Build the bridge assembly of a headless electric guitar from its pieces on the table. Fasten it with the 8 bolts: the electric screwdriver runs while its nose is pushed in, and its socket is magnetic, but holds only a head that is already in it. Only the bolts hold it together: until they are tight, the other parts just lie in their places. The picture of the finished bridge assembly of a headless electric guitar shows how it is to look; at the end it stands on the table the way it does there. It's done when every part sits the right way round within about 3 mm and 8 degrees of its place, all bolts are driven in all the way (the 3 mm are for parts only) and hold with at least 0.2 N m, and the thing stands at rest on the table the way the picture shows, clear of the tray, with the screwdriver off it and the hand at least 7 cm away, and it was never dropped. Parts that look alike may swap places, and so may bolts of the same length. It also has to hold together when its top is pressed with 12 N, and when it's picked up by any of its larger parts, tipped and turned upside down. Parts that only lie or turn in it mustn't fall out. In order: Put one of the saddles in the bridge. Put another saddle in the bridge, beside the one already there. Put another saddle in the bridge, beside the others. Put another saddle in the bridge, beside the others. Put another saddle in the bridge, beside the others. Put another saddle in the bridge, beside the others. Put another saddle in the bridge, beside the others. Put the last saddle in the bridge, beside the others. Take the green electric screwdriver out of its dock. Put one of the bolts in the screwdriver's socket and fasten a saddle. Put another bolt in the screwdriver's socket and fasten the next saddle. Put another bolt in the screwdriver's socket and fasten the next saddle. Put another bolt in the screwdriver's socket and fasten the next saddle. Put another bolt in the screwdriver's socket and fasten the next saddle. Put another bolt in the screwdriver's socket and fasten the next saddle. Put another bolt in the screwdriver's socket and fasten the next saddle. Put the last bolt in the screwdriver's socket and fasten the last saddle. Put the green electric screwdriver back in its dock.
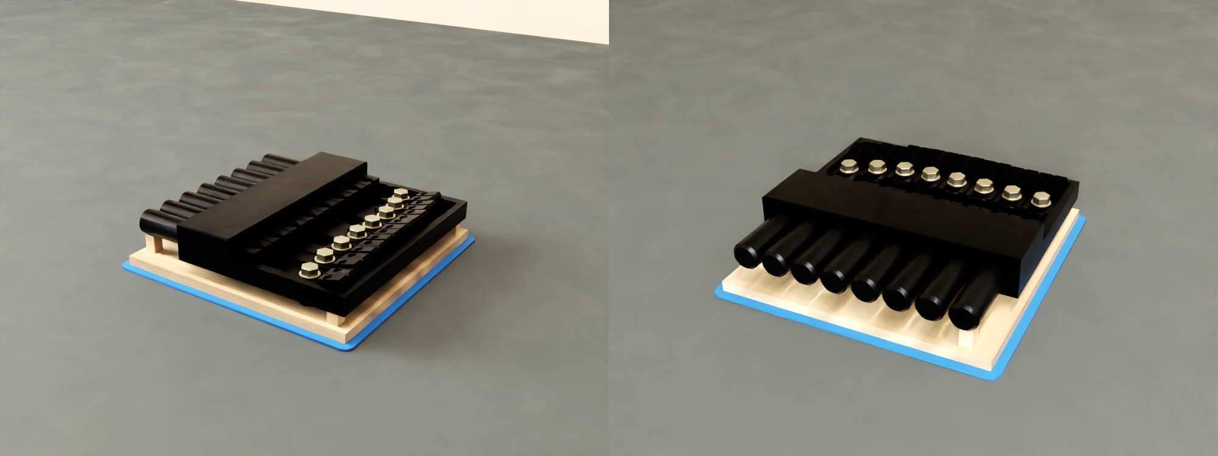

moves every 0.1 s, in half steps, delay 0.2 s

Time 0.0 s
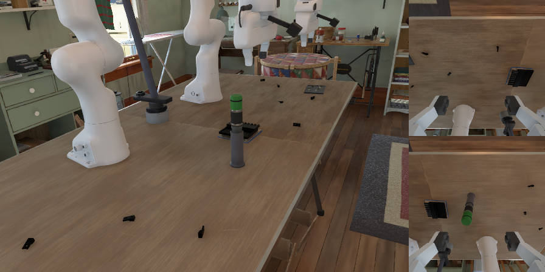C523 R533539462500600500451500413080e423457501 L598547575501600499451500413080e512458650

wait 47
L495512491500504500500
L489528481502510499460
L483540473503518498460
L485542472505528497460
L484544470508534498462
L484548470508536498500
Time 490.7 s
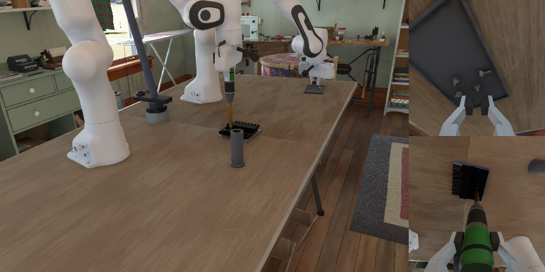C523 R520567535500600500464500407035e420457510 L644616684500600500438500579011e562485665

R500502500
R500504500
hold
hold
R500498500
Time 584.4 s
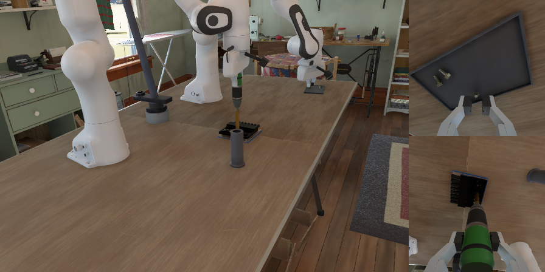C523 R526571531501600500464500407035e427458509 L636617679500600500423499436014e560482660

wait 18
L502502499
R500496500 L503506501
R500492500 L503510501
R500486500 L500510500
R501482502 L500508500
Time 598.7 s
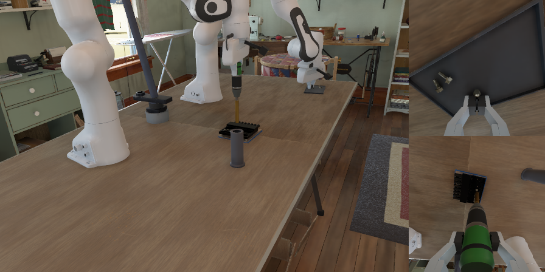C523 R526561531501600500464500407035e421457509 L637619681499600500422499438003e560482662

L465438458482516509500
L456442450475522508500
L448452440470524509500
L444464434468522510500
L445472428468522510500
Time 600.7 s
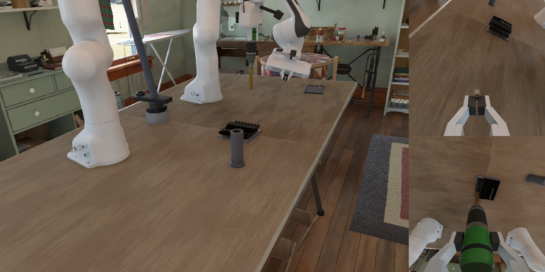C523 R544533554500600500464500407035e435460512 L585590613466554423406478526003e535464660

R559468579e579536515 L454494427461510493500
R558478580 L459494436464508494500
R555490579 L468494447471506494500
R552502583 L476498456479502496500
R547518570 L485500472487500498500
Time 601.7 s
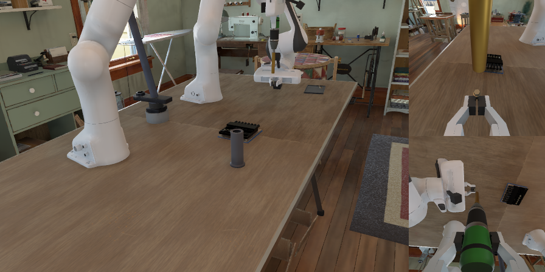C523 R569533588500600500464500407035e468482525 L569588589461524411409500540003e542468658

R499498498
hold
hold
R500498500
hold
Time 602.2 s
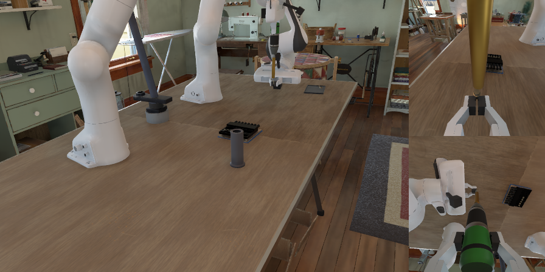C523 R569536588501600500464500407035e467481524 L569588589461524411409500541003e542468658

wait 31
R500500500
R503504501
R504508502
R504510502
R501508502
hold
R499504498
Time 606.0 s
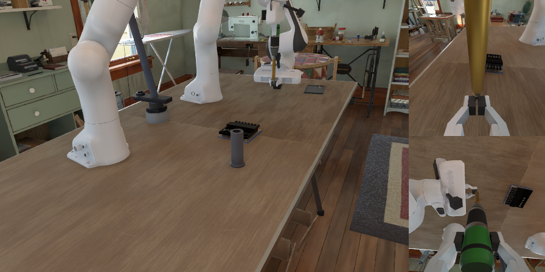C523 R570538589501600500464500407035e468482525 L569588589461524411409500541003e542468658

R499504498
R500504500500494500500
R500502500500480500500
R500502500500468500500
R500502500500464500500 L500498500
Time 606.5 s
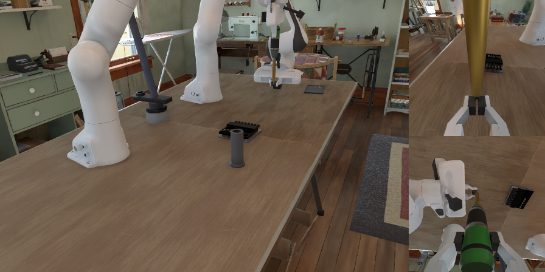C523 R570539589501600500468500405035e468482524 L569588589461524411409500540003e542468658

R500500500500464500500
R502502499500464500500
R500502500500464500500
R498502501500464500500
R500502500500464500500
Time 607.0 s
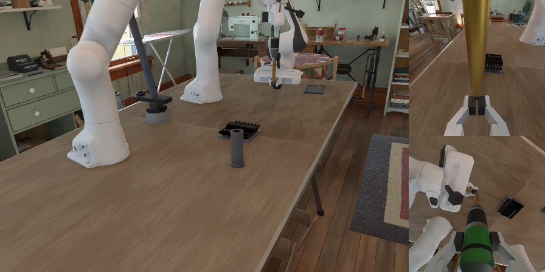C523 R570539589500600501501501400035e469482523 L569588589461524411409500540003e542468658

R500502500500464500500
R500502500500464500500
R500500500500464500500
R500502500500464500500
R500500500500464500500
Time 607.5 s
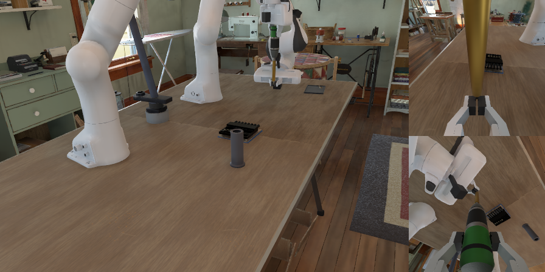C523 R570539589501600501535501406035e469482522 L569588589461524411409500540003e542468658

R500500500500464500500
R500498500500464500500
R500498500500470500500
R500498500500488500500
R500500500500504500500
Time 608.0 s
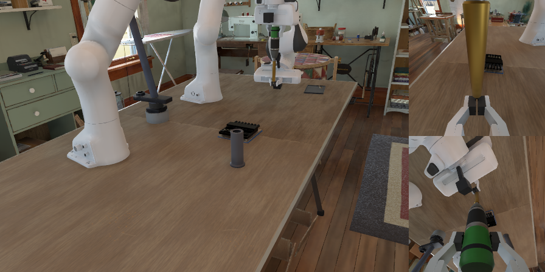C523 R569539589500600501565501424035e470483521 L569588589461524411409500540002e542468658

R500500500500510500500
R500498500500508500500
R500498500500502500500
R500498500500496500500
hold
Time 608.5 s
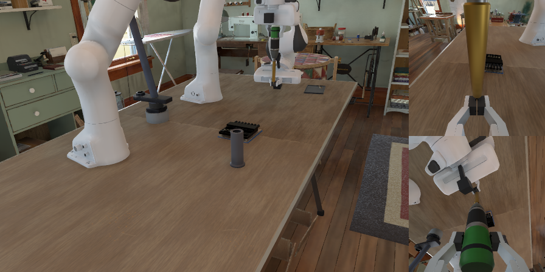C523 R569540589500600501563501423035e470483521 L569588589460524411409500541001e542468658

hold
hold
hold
Re491496517
R500498500498500501500
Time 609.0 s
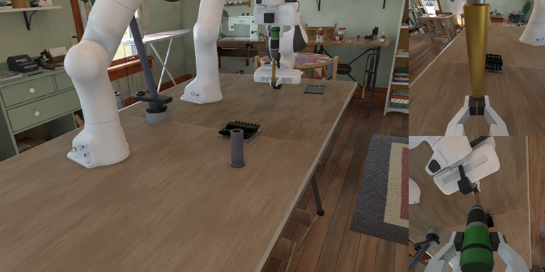C523 R570540589500600502565501424034e470483521 L569588589461524411409500541001e542468658

hold
hold
hold
hold
hold
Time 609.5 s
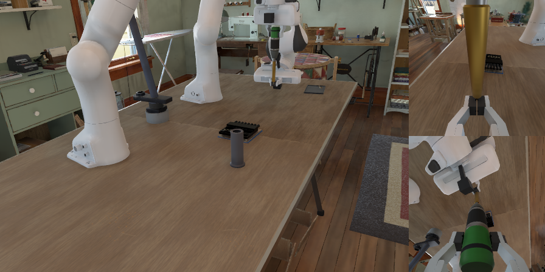C523 R570540589500600501565501424035e469482523 L569588589461524411409500541001e542468658

hold
hold
hold
hold
hold
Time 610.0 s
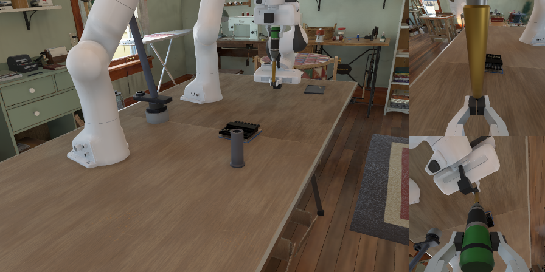C523 R570540589500600501565501424034e469482523 L569588589461524411409500541001e542468658

hold
hold
hold
hold
hold
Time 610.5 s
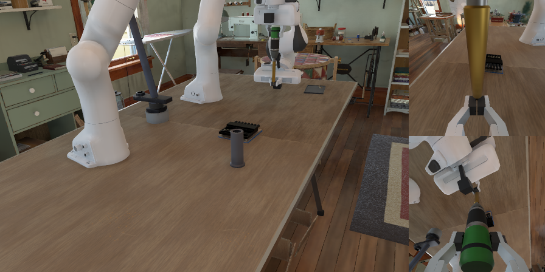C523 R570540589500600501565501424035e469482523 L569588589461524411409500541001e542468658

hold
hold
hold
hold
hold
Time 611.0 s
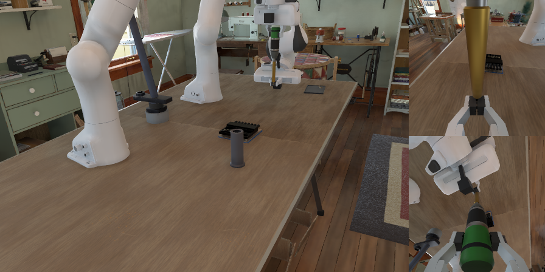C523 R570540589500600501565501424035e469482523 L569588589461524411409500541001e542468658

hold
hold
hold
hold
hold
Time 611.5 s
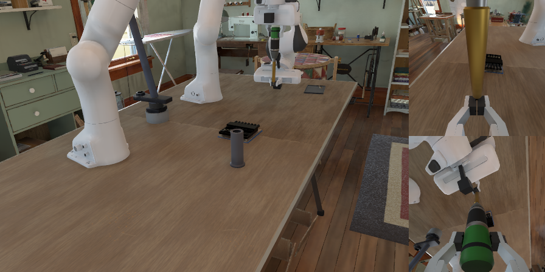C523 R570540589500600501565501424034e469482523 L569588589461524411409500540001e542468658

hold
hold
L500500500
hold
hold
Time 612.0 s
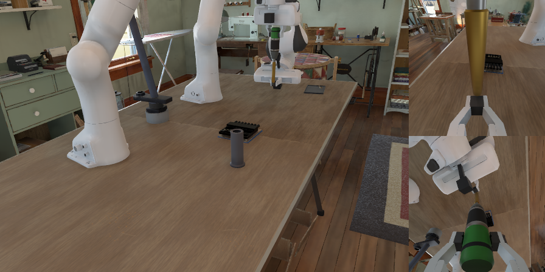C523 R570540589500600501565501424035e469483523 L569588589461524411409500540000e542468658

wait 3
R500498500502500499500 L500500500500502500514
L500500500500502500511
hold
hold
L501500502
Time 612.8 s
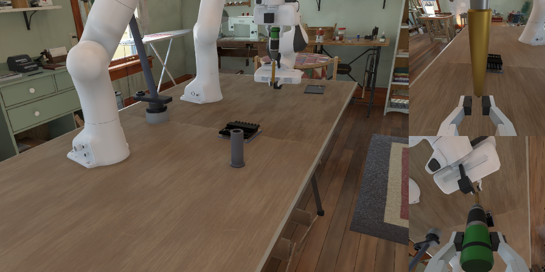C523 R569540589500600501565501424035e469482523 L569588589460524412409500541011e543468658

L508502521
R499498498 L519502542502500499506
R489500486 L536502563506500494500
R478500467 L549502573511502487500
R464500445 L557502578518504480500
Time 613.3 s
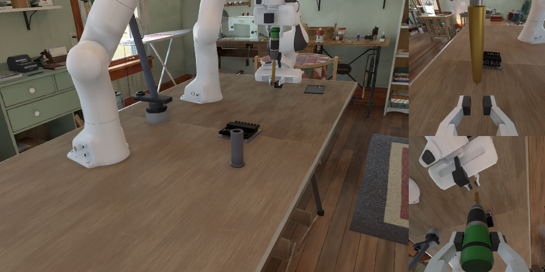C523 R569540588500600501565501424035e468481522 L573589597460526412409501541017e542468660

R454500432 L559500579522506475500
R447500424 L562502579526506473500
R443502422 L565506580527508472500
R444506419 L565508577527510472500
R444508419 L568510574527510472500
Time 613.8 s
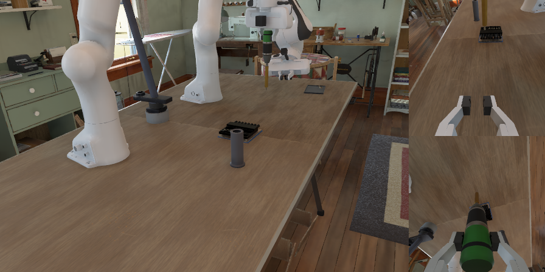C523 R557541570501600502565501424035e452467514 L589589618464551422413512547017e538465663

R443512418 L570510572527510472500
R445514416 L574510572528512473500
R448520417 L576512571528512473500
R449524419 L573514570529512475500
R450532421 L570514572529512475500
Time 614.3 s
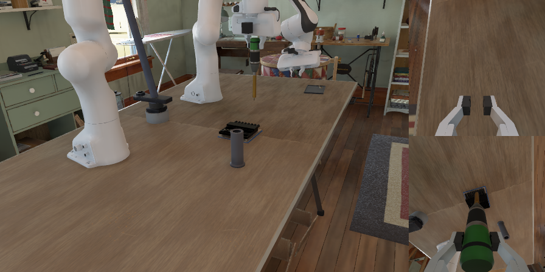C523 R540546546501600502565501424035e433459511 L610592640474578443423519561017e539466665

R451540427 L571514574529514475500
R458550441 L573518575530516477500
R468554459 L577520573530516477500
R483554475 L576526568531516479500
R493548485 L574532565531516479500
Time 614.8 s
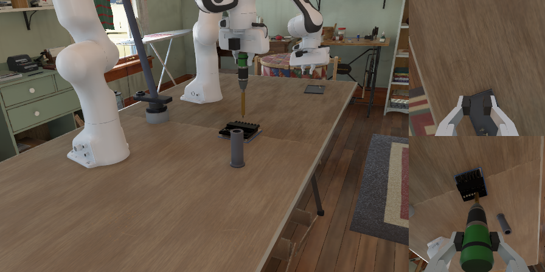C523 R530557531501600502565501424035e423457511 L627596658484593466435516574017e546470666

R497538495 L571538563531516481500
R500524500 L566544558531516481500
R501512502 L551554549527514483500
L536562537522512487500
L521560523515508491500
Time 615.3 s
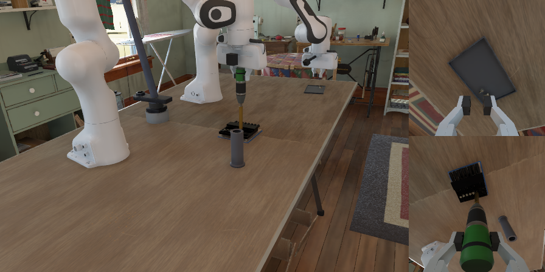C523 R529567529500600501565501424035e427458510 L645606674496600493449504586017e557480666

L508554509509504495500
L501532502
L500512500
hold
hold
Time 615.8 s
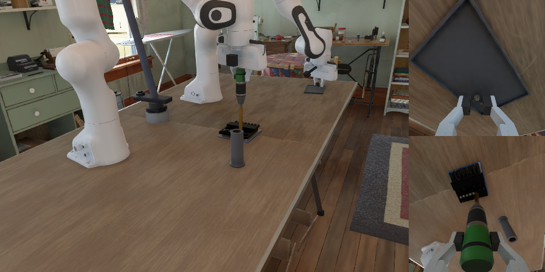C523 R529567529500600501565501424035e427458510 L647617677500600500452500588017e563486665

hold
hold
hold
hold
hold
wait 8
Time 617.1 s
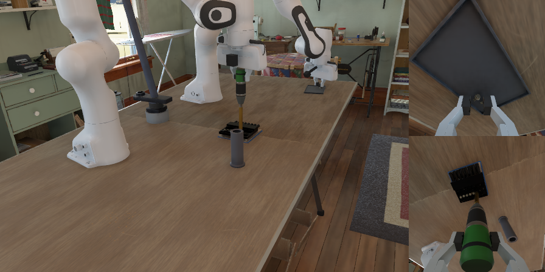C523 R529567529500600501565501424035e427458510 L647617677500600500452500588017e563486665

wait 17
R500500500
hold
R500502500
R500504500
R500504500
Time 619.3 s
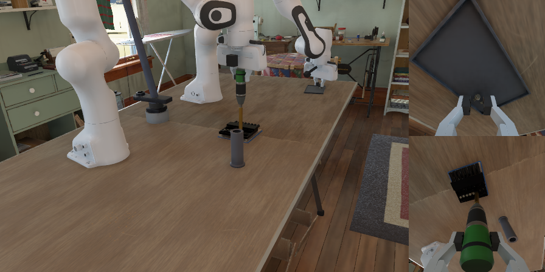C523 R529567529500600501565501424035e427458510 L647617677500600500452500588017e563486665

hold
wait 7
R500500500
R500502500
R500504500
hold
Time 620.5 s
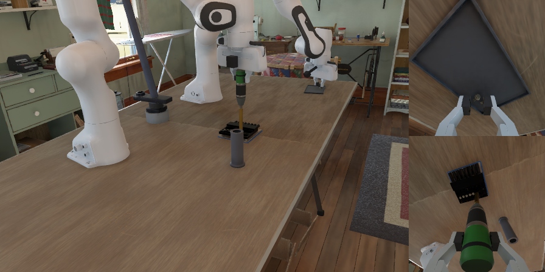C523 R529568529500600501565501424035e428458509 L647617677500600500452500588017e563486665

R500502500
R500504500
hold
hold
hold
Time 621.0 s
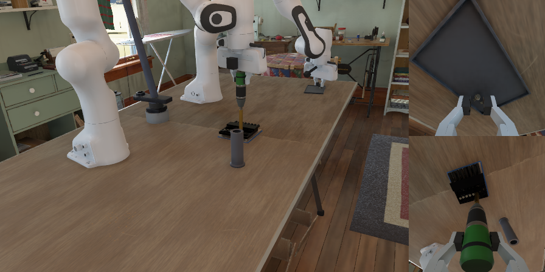C523 R529569529500600502565501424035e429458509 L647617677500600500452500588017e563486665

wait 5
R500502500
R500506500
R500508500
R500508500
R500508500
R500508500
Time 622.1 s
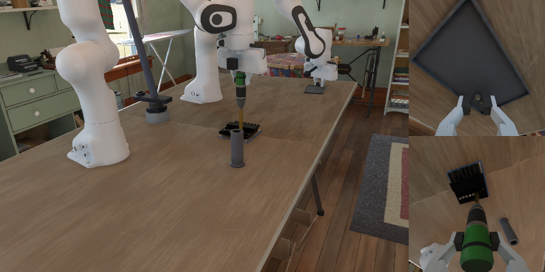C523 R529570529500600501565501424035e429458509 L647617677500600500452500588017e563486665

hold
hold
hold
R500508500
hold
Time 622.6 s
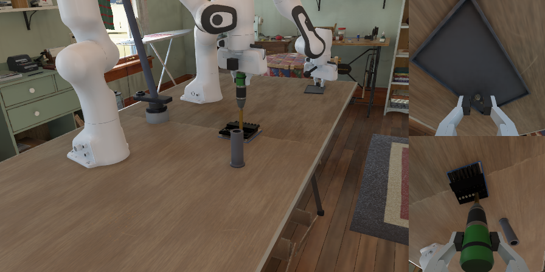C523 R530570529500600501565501424035e430458509 L647617677500600500452500588017e563486665

hold
hold
hold
hold
hold
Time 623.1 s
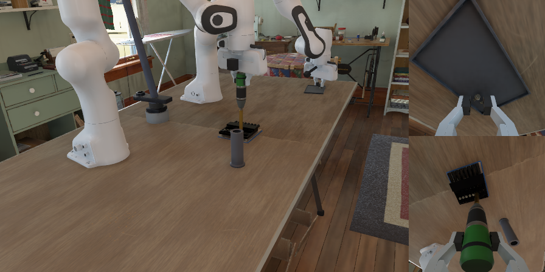C523 R530570529500600501565501424035e430458509 L647617677500600500452500588017e563486665

R500508500
hold
hold
hold
hold
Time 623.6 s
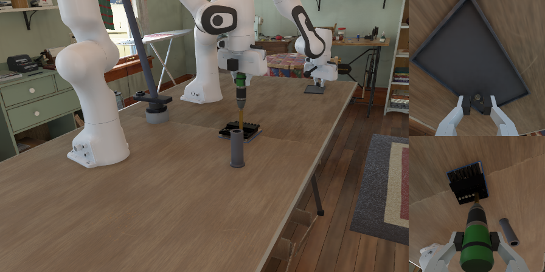C523 R530571529500600501565501424035e430458509 L647617677500600500452500588017e563486665

hold
hold
R500508500
hold
hold
